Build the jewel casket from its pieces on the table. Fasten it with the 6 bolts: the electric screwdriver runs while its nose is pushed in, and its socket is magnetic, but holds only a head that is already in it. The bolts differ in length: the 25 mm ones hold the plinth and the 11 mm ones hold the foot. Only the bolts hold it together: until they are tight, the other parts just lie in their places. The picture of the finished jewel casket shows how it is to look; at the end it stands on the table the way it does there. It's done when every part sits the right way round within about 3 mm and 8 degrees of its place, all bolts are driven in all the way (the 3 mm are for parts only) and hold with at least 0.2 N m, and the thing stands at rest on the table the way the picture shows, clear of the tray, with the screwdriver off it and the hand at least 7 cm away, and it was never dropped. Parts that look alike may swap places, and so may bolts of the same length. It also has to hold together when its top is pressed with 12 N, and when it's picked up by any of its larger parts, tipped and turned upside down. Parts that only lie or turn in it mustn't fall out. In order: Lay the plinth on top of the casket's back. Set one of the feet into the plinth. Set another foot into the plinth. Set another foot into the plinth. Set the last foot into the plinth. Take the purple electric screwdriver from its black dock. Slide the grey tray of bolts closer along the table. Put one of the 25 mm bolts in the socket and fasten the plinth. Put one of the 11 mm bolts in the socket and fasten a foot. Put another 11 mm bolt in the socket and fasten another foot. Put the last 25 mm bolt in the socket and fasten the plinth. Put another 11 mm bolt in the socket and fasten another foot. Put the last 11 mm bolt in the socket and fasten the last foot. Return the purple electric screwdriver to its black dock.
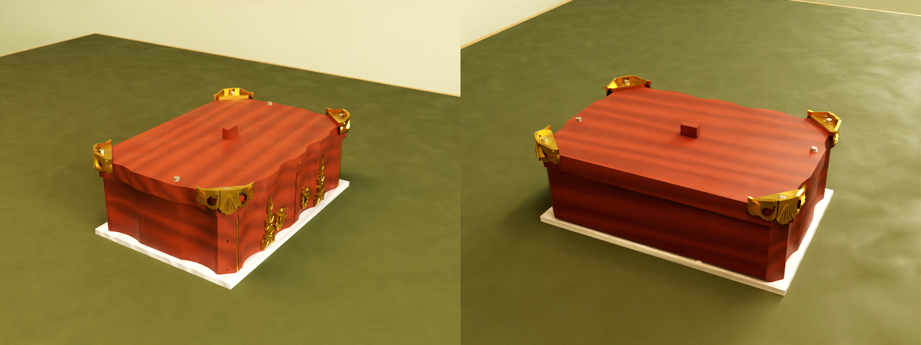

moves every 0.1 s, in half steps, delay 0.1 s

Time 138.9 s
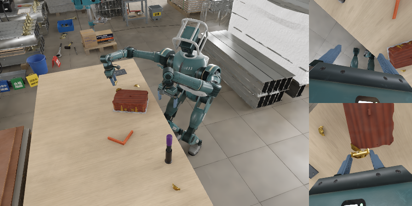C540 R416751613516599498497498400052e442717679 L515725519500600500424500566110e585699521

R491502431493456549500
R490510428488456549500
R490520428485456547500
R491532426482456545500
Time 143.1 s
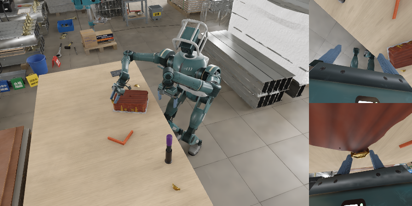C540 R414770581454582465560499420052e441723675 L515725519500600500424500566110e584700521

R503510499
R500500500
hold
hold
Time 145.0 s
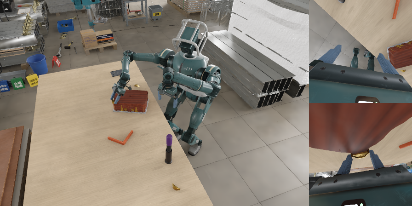C540 R414771581454581464560499420052e441724676 L515725518500600500424500566110e584700521

hold
R505504503501498498500
R504504505
R504506505
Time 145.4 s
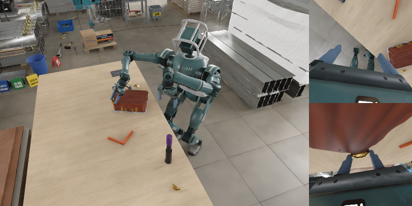C540 R414771581454581464560498420052e441724676 L515725519500600500424500566110e584700521

hold
R505506503
R505506503504500498500
hold
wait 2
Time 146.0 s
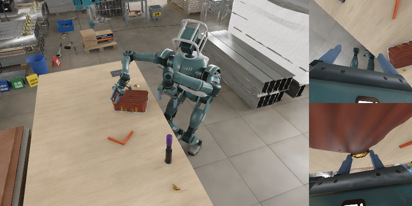C540 R414771581454582465559499420052e441724676 L515725519500600500424500566110e584700521

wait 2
R503504502
R502502501
R502498501
R502498501501494498500
R504498500
R503500502500504500500
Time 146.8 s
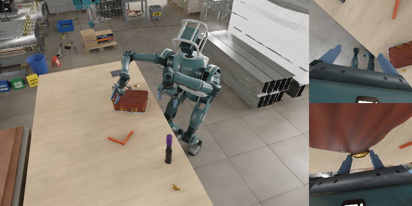C540 R414771581455582465560499420052e441724676 L515725518500600500424500566110e584700521

R502500504500508500500
R502500504500498500500
R502502504501492498500
R502502504501500498500
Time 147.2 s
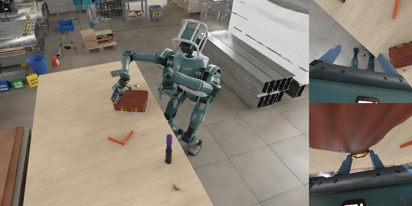C540 R414771581454582465559499419052e441724676 L515725518500600500424500566110e584700521

R503502502501508498500
R503504502501502498500
R504504500501494498500
R502504501501498498500
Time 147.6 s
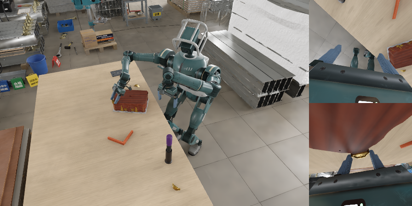C540 R414771581454582465558499419052e441724676 L515725519500600500424500566110e584700521

R501504503501502498500
R502504501
R502504501501498498500
hold
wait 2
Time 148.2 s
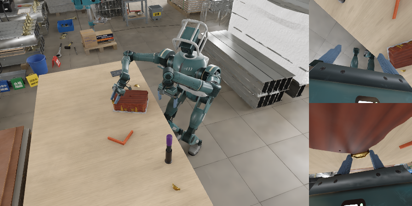C540 R414772581455582465559498419052e441724676 L515725519500600500424500566110e584700521

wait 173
R500504500500500500515
R500504500500500500514
hold
R500504500501498498500
hold
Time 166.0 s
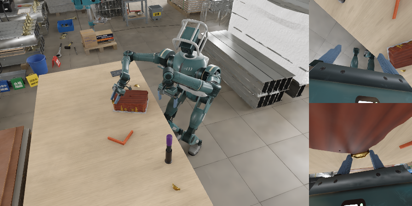C540 R414772581454582465559499419052e441724676 L516725519500600500424500566110e584700521

R500504500
hold
hold
R502490504
R511472509
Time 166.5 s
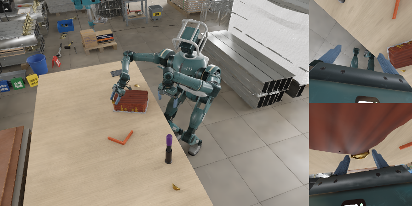C540 R415772581455582465560499420066e441724676 L515725519500600500424500566110e584700521

R515452511
R511440509
R505442507
R502448504
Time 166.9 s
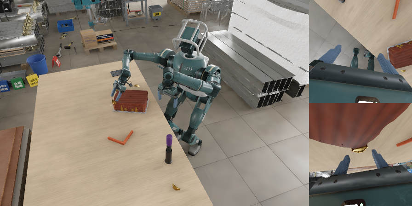C540 R417763583455582465560498420066e441722678 L515725519500600500424500566110e584700521

R502466501
hold
hold
hold
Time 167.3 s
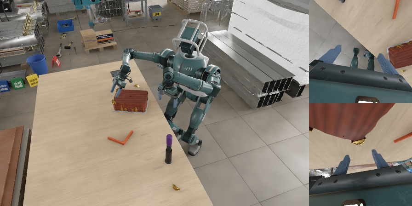C540 R417756584455582465560498420066e441720678 L515725519500600500424500566110e584700521

hold
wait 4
B501502500
B503506500
B506510500
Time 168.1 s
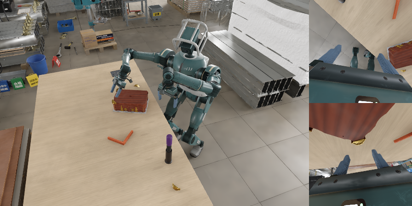C540 R417756583455582465560498420066e441720677 L516725518500600500424500566110e584700521

B508513500
B510517500
B512521500
B513524500
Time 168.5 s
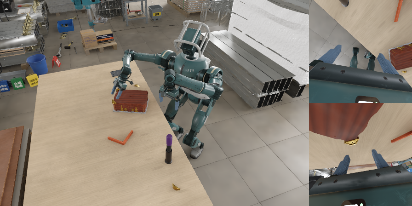C540 R420756577455582465560498420066e443720671 L518725511500600499424500566110e586700515

B515526500
B517529500
B518531500
B519534500
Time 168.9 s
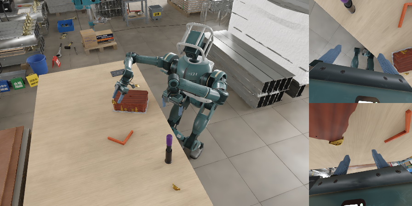C540 R424756564455582465560498420066e448720659 L522725499500600500424500566110e591700503

B521536499
B522537499
B522538500
B522539500
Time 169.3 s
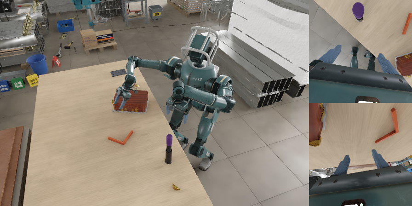C540 R430756547455582465560498420066e453720643 L528725482500600500425500566110e596700486

R500498500 B522539500
B523540500
B523540500
B522539500
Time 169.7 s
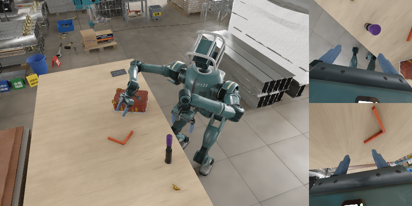C540 R436756529455582465560498420066e460720625 L534725464500600500425500566110e602700468

B521537500
B520535500
B520534500
B519532500
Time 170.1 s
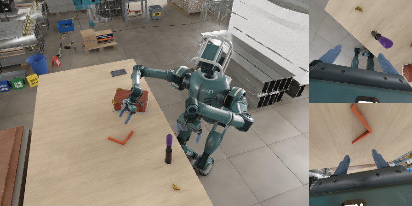C540 R442756512455582465560499420066e466720608 L540725446500600500425500566110e608700451

B517529500
B515526499
B513524499
B512521500
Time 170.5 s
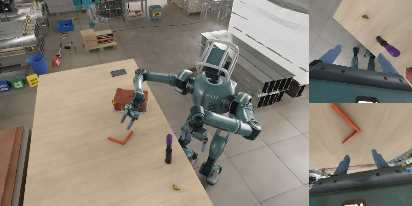C540 R446756499455582465559499420066e470720594 L545725433500600500425500566110e613700437

B510517500
B508513500
B505510500
B503506500
